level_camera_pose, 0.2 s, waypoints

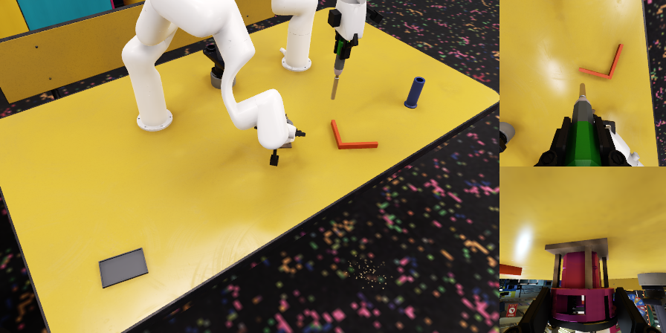R 109 848 969, 18 60 78, -97 0 22, 71. L 280 601 1053, 1 100 1, 31 0 -95, 28. Camera 1674, 0 73 69, 100 -1 0
R527712492518560578403500522071 L570650513501600501531500405028

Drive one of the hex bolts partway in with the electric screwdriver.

R527712492518560578402500522062 L557650508500600500531500405000
